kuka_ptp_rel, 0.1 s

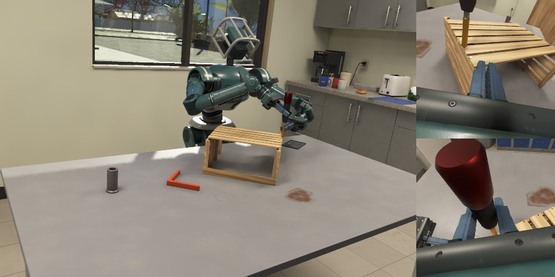R joints 73 36 -53 92 -125 60 20, 656 -124 269, 77 40 -50, 47 -88 2, 29. L joints 69 25 -72 75 -48 34 -65, 586 -61 175, 22 -95 -21, -98 -22 -1, 4. Torso joints 293. Base. Camera 1801 -1319 589, -79 54 -28, 54 84 8

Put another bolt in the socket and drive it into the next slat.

R: PTP_REL {A1 0.01, A2 -0.11, A3 -0.05, A4 0.00, A5 -0.13, A6 0.02, A7 0.11}
R: GRIP(0.1)
L: GRIP(7.2)
